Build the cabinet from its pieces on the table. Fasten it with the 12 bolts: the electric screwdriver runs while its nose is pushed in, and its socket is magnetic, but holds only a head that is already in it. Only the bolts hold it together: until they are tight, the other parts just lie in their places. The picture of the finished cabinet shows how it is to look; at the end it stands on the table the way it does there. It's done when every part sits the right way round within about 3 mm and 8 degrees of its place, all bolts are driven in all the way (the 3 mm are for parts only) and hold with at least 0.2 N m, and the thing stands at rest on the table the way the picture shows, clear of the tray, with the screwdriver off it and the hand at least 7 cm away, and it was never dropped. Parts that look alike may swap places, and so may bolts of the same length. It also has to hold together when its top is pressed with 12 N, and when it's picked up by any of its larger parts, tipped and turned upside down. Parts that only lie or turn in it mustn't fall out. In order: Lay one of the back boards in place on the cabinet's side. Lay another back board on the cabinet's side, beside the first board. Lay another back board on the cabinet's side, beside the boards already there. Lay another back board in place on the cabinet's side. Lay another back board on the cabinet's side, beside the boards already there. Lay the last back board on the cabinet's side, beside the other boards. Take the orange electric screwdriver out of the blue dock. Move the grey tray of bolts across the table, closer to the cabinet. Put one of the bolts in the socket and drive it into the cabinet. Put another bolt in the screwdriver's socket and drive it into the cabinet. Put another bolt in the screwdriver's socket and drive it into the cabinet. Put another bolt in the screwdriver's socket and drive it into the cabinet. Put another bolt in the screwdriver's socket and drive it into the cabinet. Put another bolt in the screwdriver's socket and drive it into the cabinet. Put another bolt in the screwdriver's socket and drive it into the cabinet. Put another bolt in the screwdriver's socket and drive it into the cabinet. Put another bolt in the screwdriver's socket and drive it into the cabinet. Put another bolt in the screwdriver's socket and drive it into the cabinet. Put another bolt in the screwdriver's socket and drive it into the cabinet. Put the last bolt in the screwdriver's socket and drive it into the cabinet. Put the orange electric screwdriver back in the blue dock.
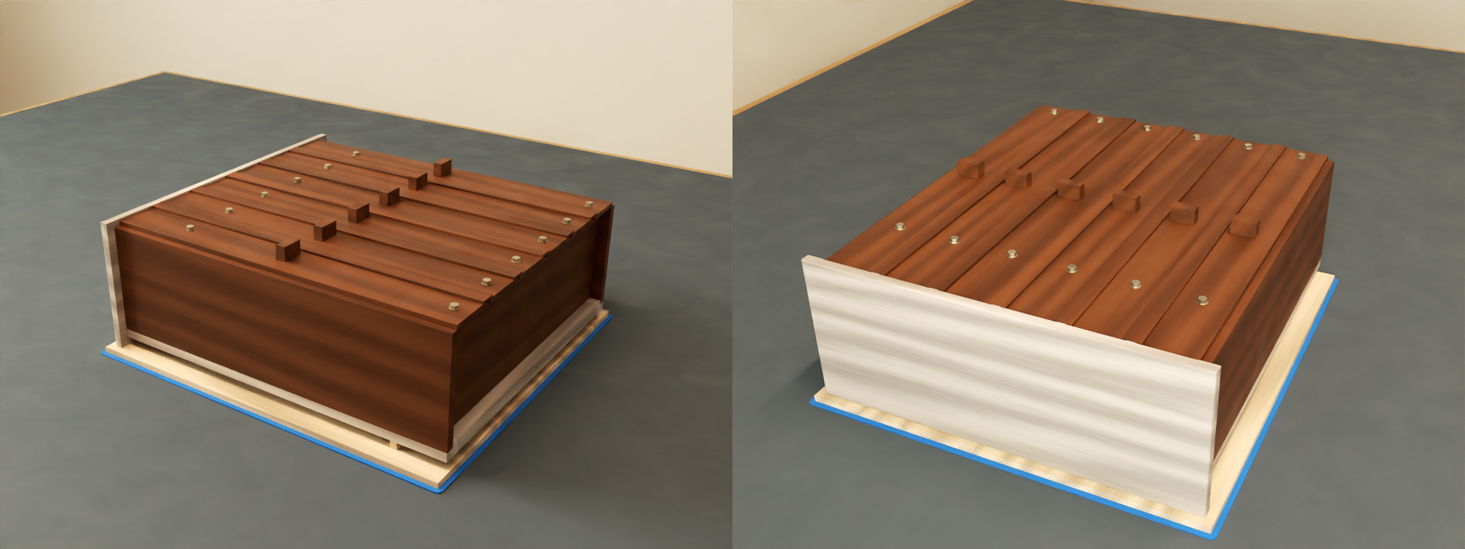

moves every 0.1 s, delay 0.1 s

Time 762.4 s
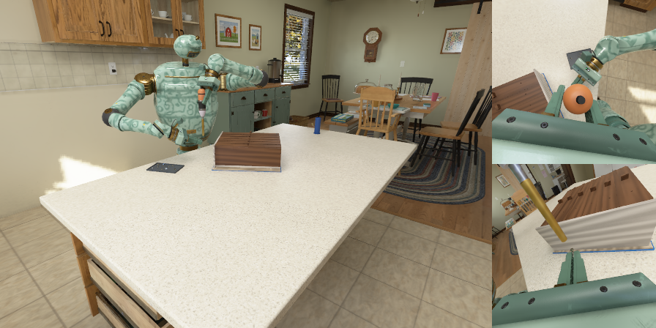C521 R444597589588534533532509406002e330571600 L445550589466586461425500566035e520524650

R502495500495498495500
hold
R500499501
hold
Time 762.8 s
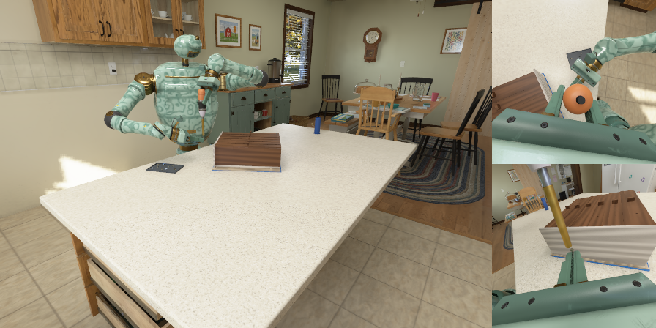C521 R445596589589531533535500406002e331572600 L445550589466586461425500566035e520524650

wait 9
R500498501500499500504
R500495503
R501494504499500500500
R501495502
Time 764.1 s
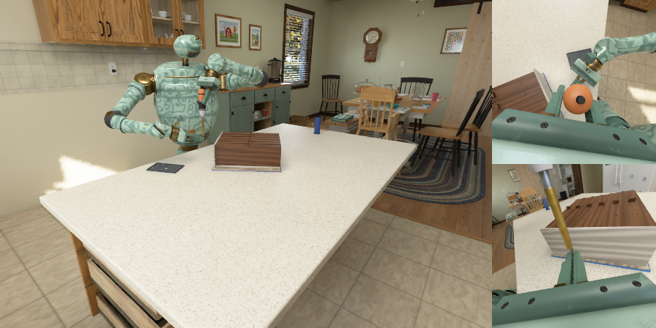C521 R445595590589531534536500407002e330572600 L445550589466586461425500566035e520524650

hold
R498498500
hold
R497498500
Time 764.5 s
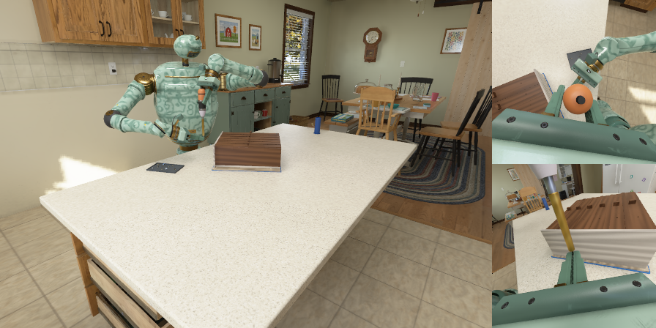C521 R445594590589531533535500406002e330571600 L445550589466586461425500566035e520524650

hold
R498498501
R498498502501500499500
R499499500501500497500
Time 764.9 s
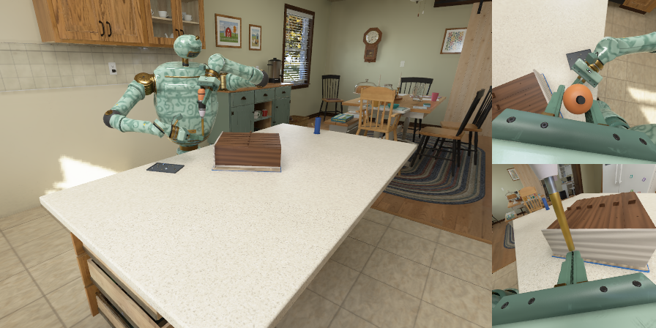C521 R444594590589531533535500406002e329571600 L444549589465585461425499566035e520524650

R501499499502500495500
R502499500503500492500
R502499502504500490500
R502499503503500491500
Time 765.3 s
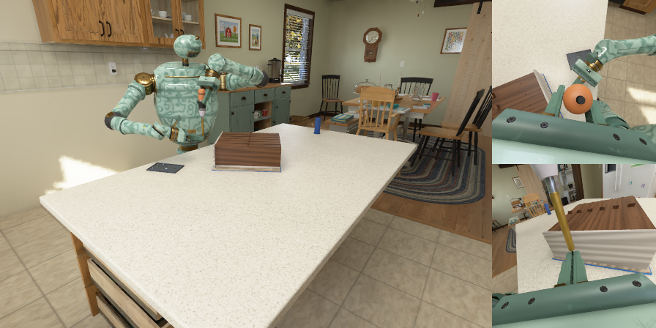C521 R445594590591522535535500406002e331577603 L445549589466585461425500566035e520524650

R502497502502500494500
R502494501
R501491502
R501492502
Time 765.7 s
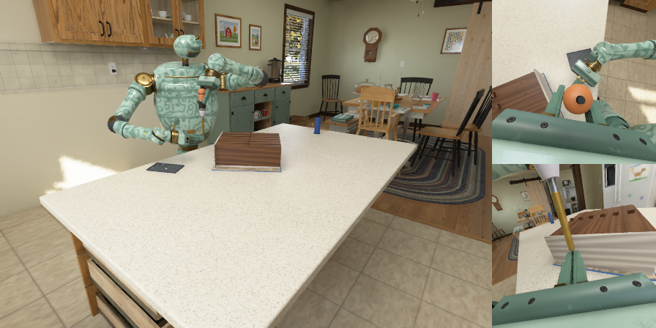C521 R446593590592515535535500406002e331579604 L445549589466586461425500566035e520524650

R501493502
hold
hold
hold
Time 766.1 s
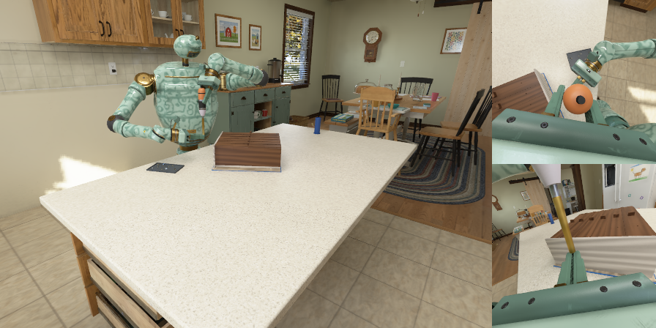C521 R446591590592515535535500406002e331578604 L445549589466586461425500566035e520523650

hold
R499500501
R499501501
R499501500
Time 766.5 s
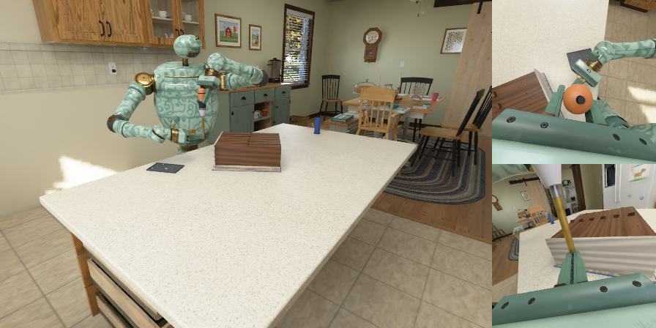C521 R446592590593515535535500406002e331579604 L445549589466586461425500566035e520524650

R499500500
R499500501
hold
hold
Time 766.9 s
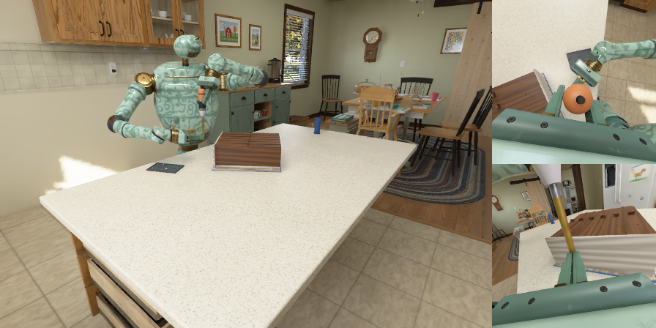C521 R446592590593514535536500407001e331579605 L445550589466586462425500566035e520524650

hold
hold
R500500500
R500501500
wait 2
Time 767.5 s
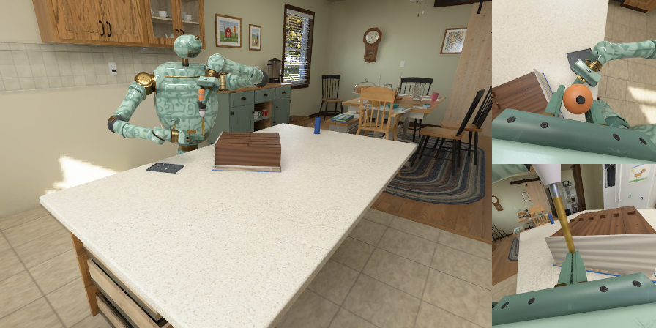C521 R446593590593514535536500407001e332579605 L445550589466586461425500566035e520524650

hold
hold
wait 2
R499501501
hold
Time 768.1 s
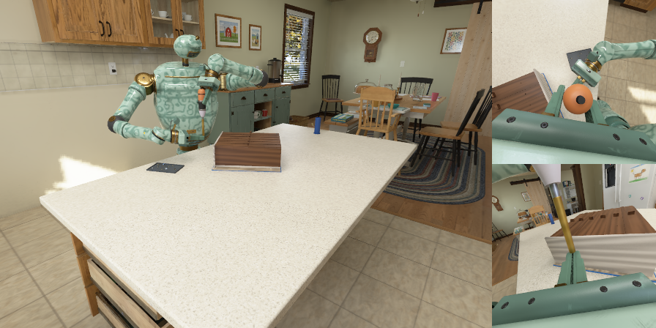C521 R446593590593514535536500407002e331579605 L445550589466586461425500566035e520524650

hold
R500500500500500500500
hold
hold
hold
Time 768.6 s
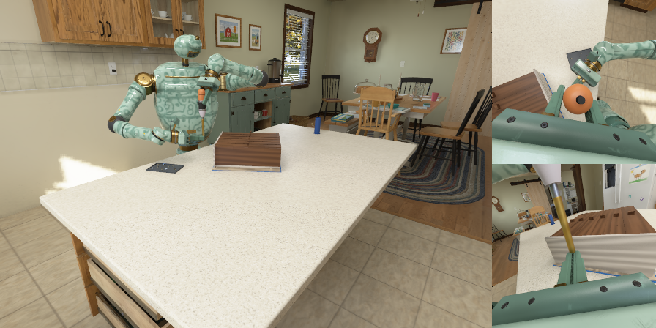C521 R446593590593513535536500407002e332579605 L445550589466586461425500566035e520524650

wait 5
R500501501500500501514
R500501501500500501512
hold
hold
R499500500 L501498501500499500500
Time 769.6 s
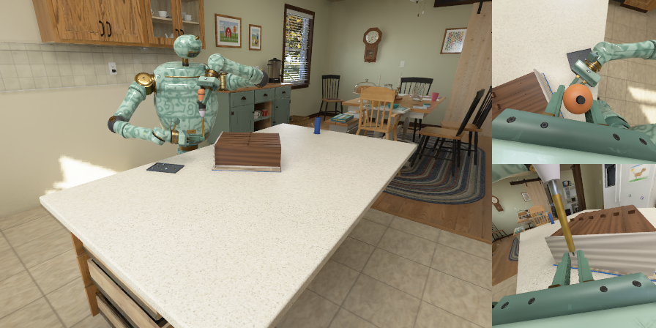C521 R446593590592514535536501407014e332579605 L445550589466586461425500566035e520524650

R497500500 L502494502499496500500
R494501498502501502500 L504490505499490499500
R490503495506502506500 L510487510499482499500
R486505493512504512500 L517485516498474499500
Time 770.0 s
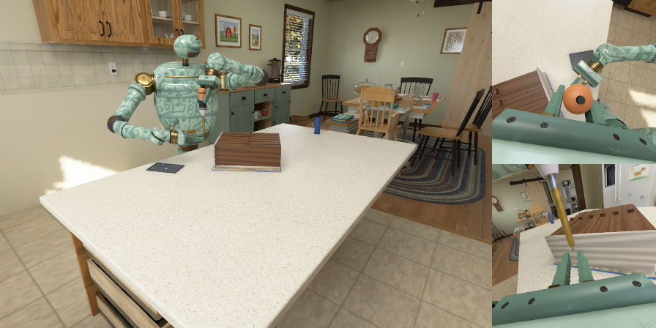C521 R444594589592515535535504406014e330578605 L446547590471586457418501557035e521519652

R484506491519506519500 L524487521497468498500e508471519
R484506489525509525500e489470485 L528491526497464498500
R484507488527512528500 L532495527497462498500
R483510487527514528500 L534500526498461497500
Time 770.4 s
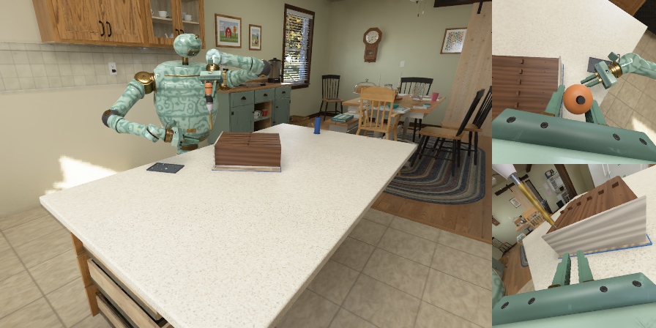C521 R437597585589533532518541410014e325567599 L457543599497584445401505512035e524506660

R483506486527516528500 L534498525498461496500
R482507489526518528500 L532500525498463496500
R484506488524520527500 L528501521499467497500
R484506487523523527500 L523504516500472497500
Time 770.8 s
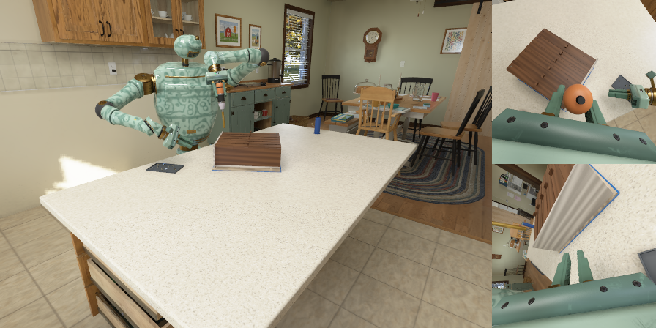C521 R430600579579555529474571435014e324555595 L471544609531581450410508457035e519491667

R483507487522525526500 L516507511500480497500
R482507488521526525500 L509508507500489498500
R482506488519528525500 L503507504500495500500
R482505487517529525500 L500505501
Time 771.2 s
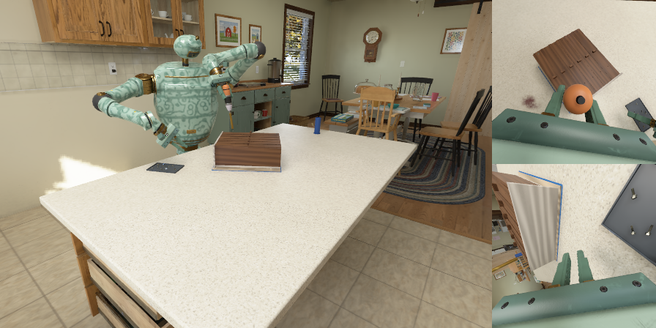C521 R423604574564573523430568478014e325546592 L478547613545580460424510436035e516487667

R482505487516531524500e509477494 L499502501
R482505488514532523500
R483504488511534522500
R482504487510535522500
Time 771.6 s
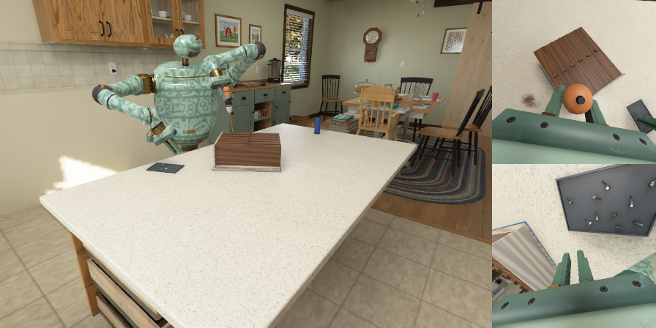C521 R415606568545588516413539530014e328537590 L478548613545580460424510435035e516487667

R482504487508536521500
R483505488506536520500
R484507490503537519500
R487509492501536518500
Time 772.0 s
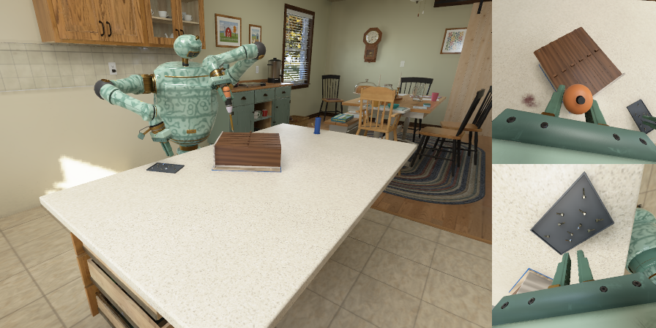C521 R407608562523597508435509575014e333532588 L478548613545580460424510435035e516487667

R490511495500534516500
R494511497498530513500
R497509499498522509500
R499505500499513506500
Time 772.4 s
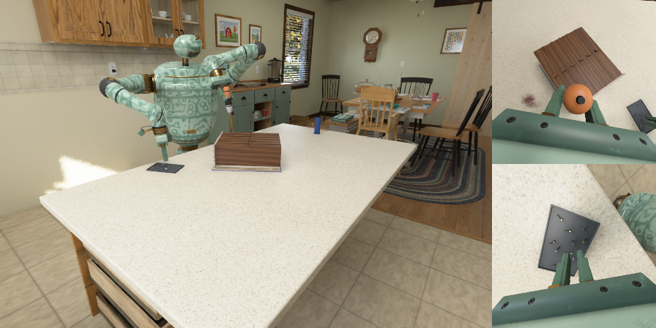C521 R403613560504600501476500597014e340531587 L478548613545580460424510435035e516487667

R499502500499506503500
hold
hold
L499499501500500499500
